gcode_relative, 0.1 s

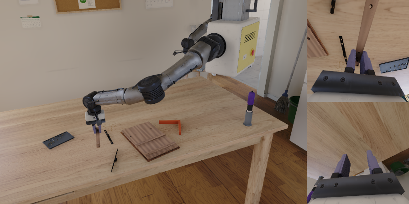R 419 -201 211, 0 0 -100, 50 -87 0, 46. L 411 694 101, 0 0 -100, 61 79 0, 15. Base. Camera -521 1317 763, 59 -69 -43, -77 -63 -4

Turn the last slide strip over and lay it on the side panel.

T2 G91 G1 X0.0 Y0.0 Z0.0 A0.0 B0.0 C0.0 S0.3
M100 (base) 0.7 -0.9 0.8
